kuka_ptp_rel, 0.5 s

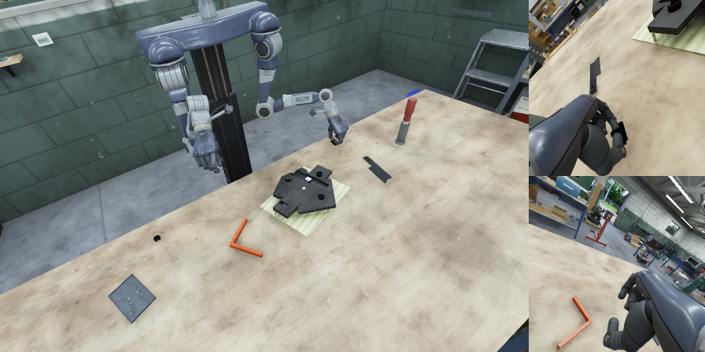R joints 19 9 -24 134 -17 -90 26, 443 -229 277, 32 0 -95, 86 -42 29, 20, tips 17 22 106, 17 71 108, 6 43 74, -10 40 66, -22 39 59. L joints 32 -5 19 101 27 -74 -51, 331 398 29, -7 0 -100, -100 -4 7, 0, tips 18 -36 106, 19 -55 108, 7 -45 64, -10 -42 57, -22 -41 52. Torso joints 631. Base. Camera 1101 -364 829, -67 30 -68, 51 85 -12

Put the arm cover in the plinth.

L: PTP_REL {A1 -6.58, A2 -4.58, A3 -9.01, A4 13.87, A5 -9.45, A6 0.60, A7 23.40}
